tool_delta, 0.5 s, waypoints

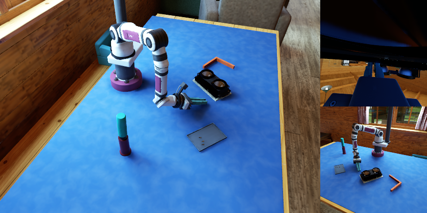R 218 797 836, 87 35 35, -38 2 92, 6. Camera 814, 0 71 71, 100 0 0

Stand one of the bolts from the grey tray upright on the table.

R501500501500500500515
